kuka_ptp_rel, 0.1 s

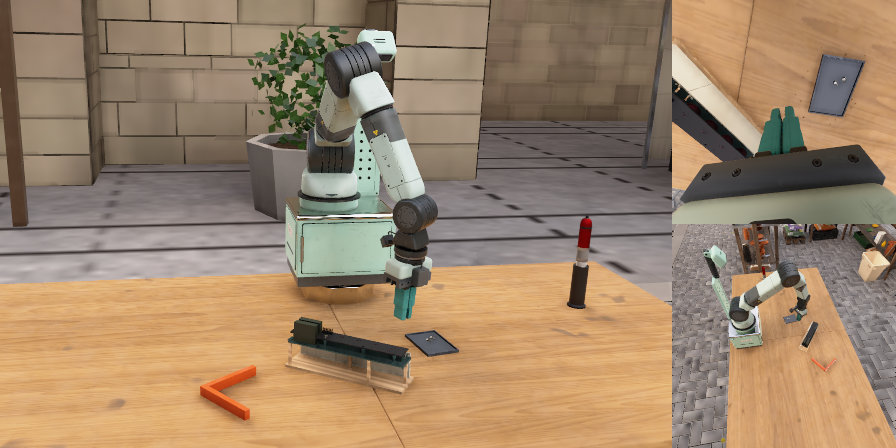R joints 6 48 23 114 -37 32 16, 410 55 103, -8 -4 -100, -48 88 0, 6. Camera 1820 -398 693, -94 20 -26, 20 98 3

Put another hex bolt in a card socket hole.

PTP_REL {A1 -1.65, A2 0.02, A3 -0.42, A4 1.41, A5 -2.05, A6 -2.64, A7 -0.17}
GRIP(8.1)
